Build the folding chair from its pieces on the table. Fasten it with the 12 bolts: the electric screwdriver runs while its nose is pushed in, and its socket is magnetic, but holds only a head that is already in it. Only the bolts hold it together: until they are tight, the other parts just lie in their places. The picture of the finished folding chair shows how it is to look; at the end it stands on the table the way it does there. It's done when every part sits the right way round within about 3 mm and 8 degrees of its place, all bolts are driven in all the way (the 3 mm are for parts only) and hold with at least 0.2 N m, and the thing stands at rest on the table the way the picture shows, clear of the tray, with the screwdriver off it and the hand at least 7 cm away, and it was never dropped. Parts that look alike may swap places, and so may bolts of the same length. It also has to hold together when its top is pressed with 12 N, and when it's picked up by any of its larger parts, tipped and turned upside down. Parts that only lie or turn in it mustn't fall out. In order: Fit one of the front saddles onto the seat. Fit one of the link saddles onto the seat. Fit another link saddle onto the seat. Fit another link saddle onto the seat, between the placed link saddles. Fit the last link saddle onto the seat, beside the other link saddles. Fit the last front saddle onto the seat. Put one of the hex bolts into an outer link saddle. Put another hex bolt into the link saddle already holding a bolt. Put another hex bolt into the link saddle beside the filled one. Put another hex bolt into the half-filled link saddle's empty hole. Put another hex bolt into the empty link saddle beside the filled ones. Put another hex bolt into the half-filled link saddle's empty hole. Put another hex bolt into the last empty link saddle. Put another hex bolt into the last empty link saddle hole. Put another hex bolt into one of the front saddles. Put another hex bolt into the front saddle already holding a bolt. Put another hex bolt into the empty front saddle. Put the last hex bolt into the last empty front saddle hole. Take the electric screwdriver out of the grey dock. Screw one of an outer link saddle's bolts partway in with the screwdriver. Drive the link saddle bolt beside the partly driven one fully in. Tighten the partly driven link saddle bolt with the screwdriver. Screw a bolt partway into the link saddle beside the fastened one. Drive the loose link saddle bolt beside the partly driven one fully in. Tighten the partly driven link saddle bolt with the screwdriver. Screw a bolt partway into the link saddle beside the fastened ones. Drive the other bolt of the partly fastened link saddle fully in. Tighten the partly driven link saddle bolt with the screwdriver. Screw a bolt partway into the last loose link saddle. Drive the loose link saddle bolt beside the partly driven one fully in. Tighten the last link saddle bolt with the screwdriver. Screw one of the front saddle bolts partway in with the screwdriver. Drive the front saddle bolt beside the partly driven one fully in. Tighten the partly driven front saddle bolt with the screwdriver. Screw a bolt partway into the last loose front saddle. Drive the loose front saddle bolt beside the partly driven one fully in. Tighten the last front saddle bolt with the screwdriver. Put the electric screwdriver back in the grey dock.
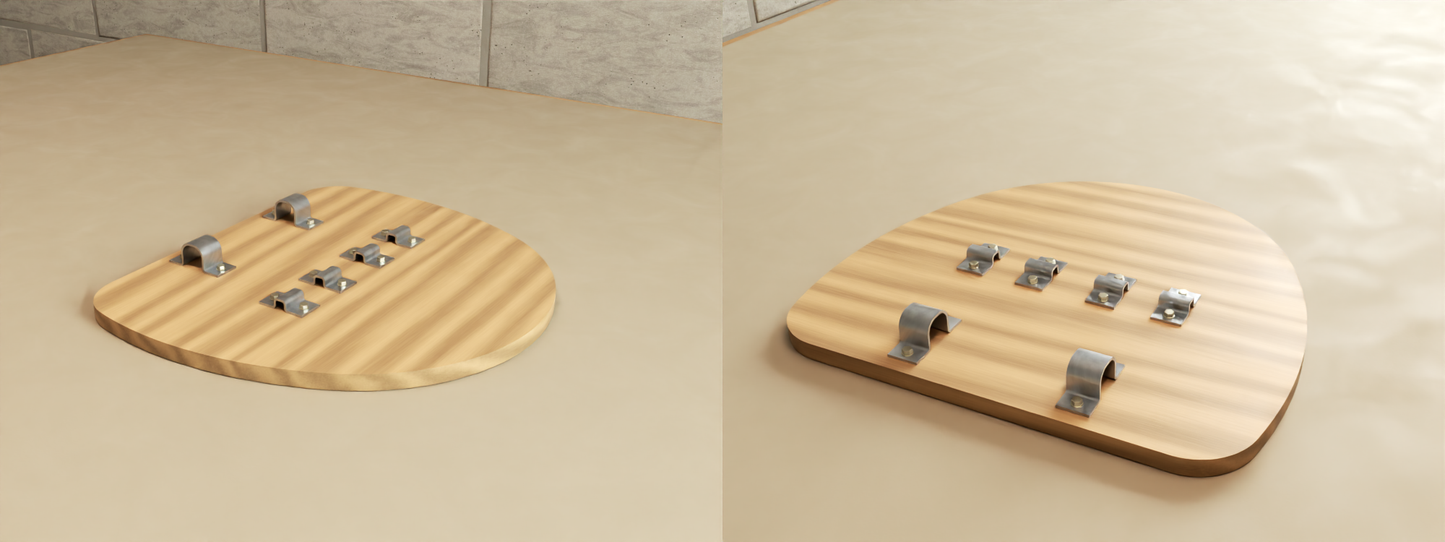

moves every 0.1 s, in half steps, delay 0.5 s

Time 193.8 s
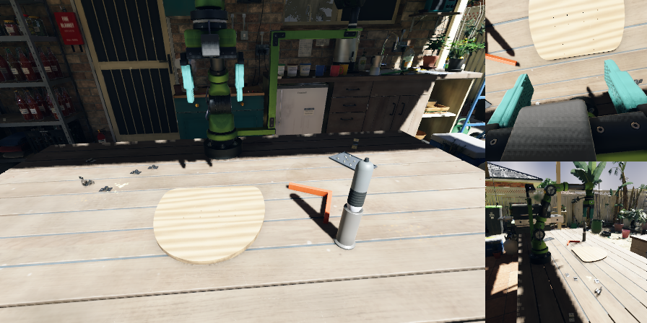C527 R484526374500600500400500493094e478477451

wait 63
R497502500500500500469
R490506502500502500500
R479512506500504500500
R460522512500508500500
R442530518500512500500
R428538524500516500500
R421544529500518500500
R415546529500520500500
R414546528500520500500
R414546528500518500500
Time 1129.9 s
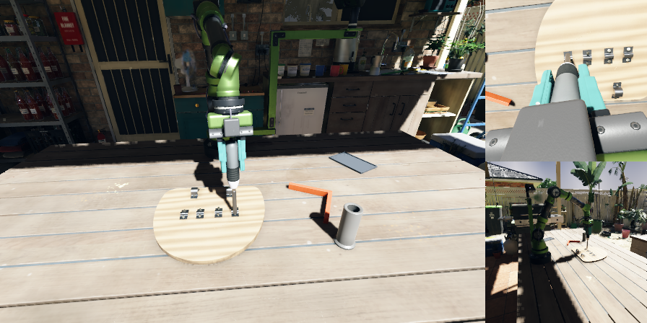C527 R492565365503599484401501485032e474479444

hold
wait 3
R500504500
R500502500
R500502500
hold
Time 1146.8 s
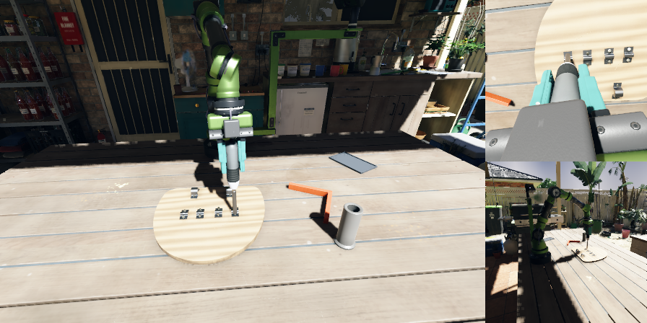C527 R492566365503599484401500485032e474479444

R497506500
R498506499
hold
R501508498
hold
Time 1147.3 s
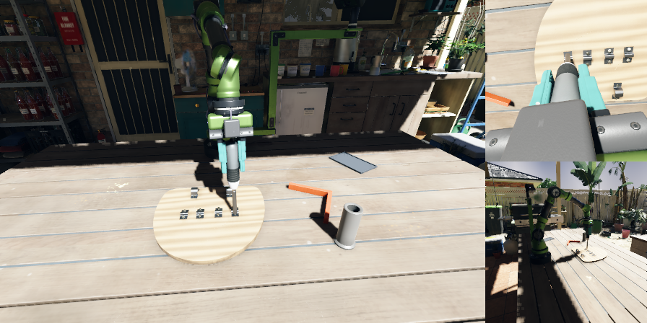C527 R492565365503599484401501485032e474479444

R502506501
hold
R500506503
hold
R499508502
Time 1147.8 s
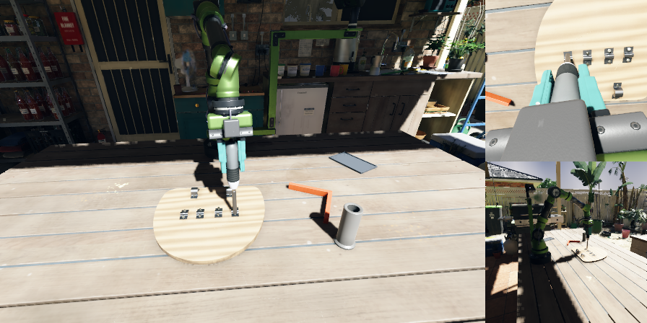C527 R492566365503599484401500485032e474479444

R498508499
hold
hold
R499504502
R497502500
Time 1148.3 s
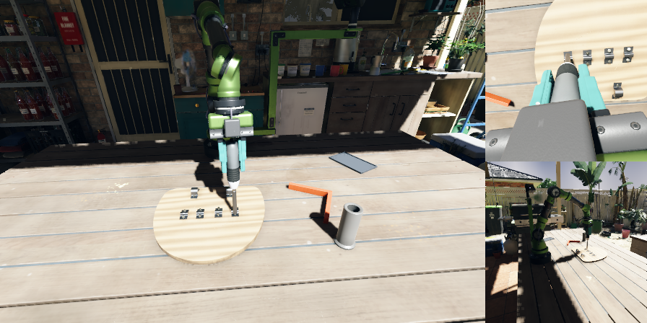C527 R492565365503599483401500485032e474479445

R497502500
hold
hold
hold
hold
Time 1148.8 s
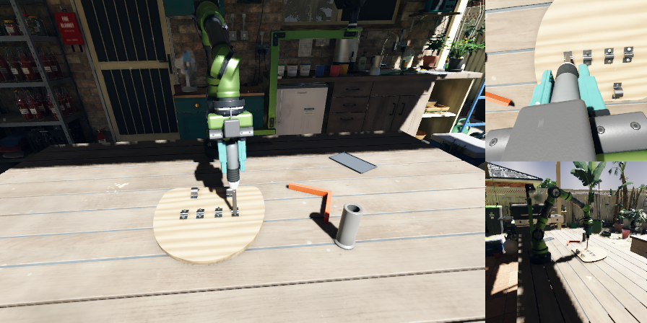C527 R492565365503599483401500485032e474479445

hold
hold
hold
hold
hold
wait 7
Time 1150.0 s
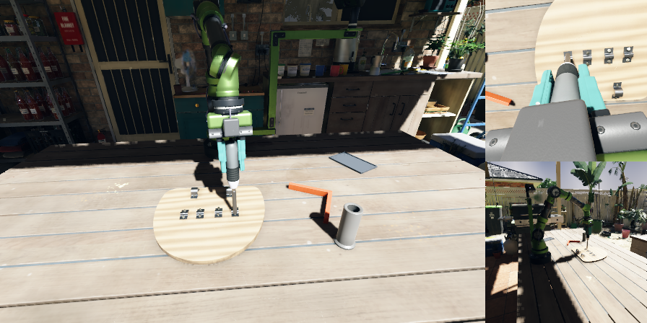C527 R492565365503599484401501485032e474479445

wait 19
R500500500
R500496500
R500496500
hold
hold
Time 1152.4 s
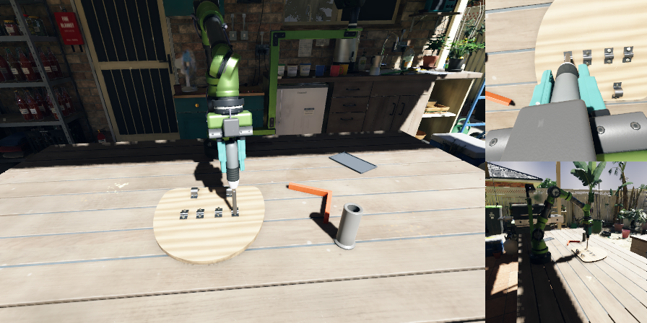C527 R492565365503599484401501485032e474479445

hold
R498498499
hold
hold
R503500500
hold
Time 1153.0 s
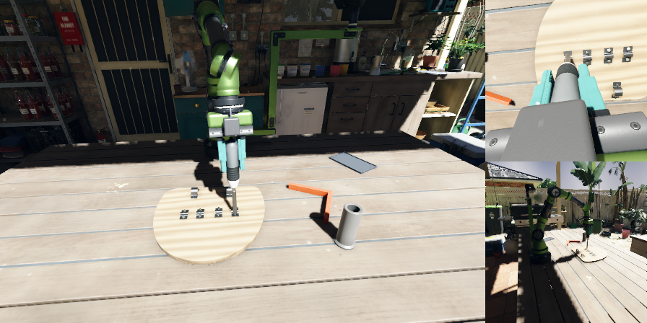C527 R492565365503599484401501485032e474479445

R502500501
R500500503
hold
R499498502
hold
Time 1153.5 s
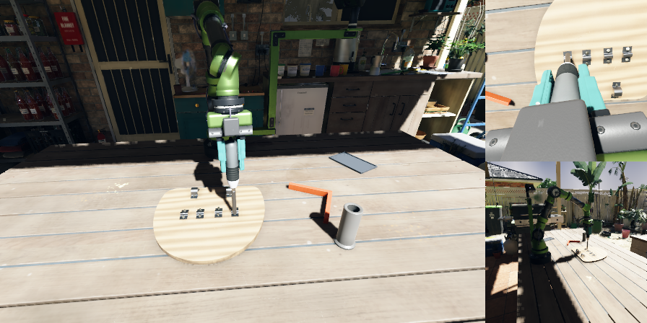C527 R492565365502599484401500485032e474479444

R497500500
R498500499
R500500497
R503500497
hold
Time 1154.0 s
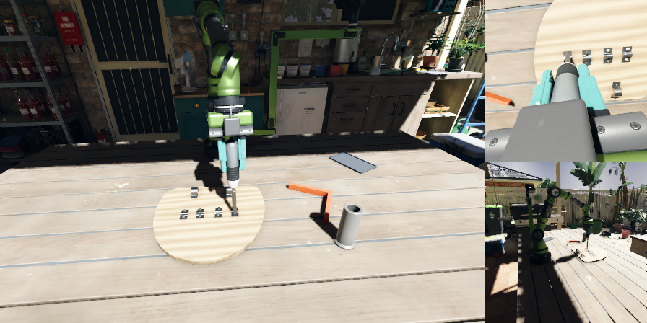C527 R492565365503599483401500485032e474479445

R503498500
R503498503
R502498504
R499500504
R497500503
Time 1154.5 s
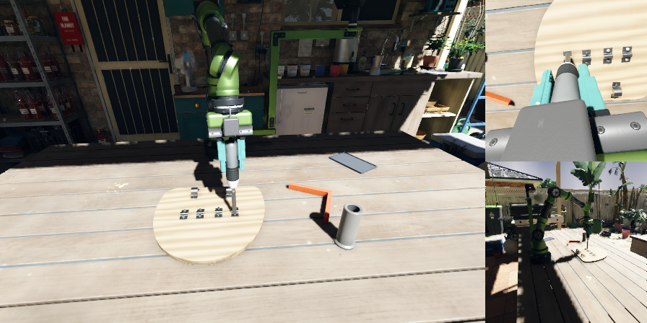C527 R492565365502599484401500485032e474479444

R496500502
hold
R498500499
R500500497
hold
